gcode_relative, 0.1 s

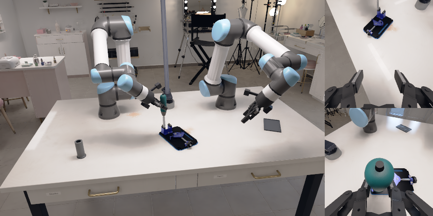R 398 -83 198, -31 68 -66, 91 42 0, 35. L 608 307 209, -29 -50 -82, -86 50 0, 70. Camera 1625 -210 785, -89 9 -44, 12 99 -3

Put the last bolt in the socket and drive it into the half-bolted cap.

T1 G91 G1 X0.4 Y0.0 Z-0.3 A0.0 B0.0 C0.0 S25.0
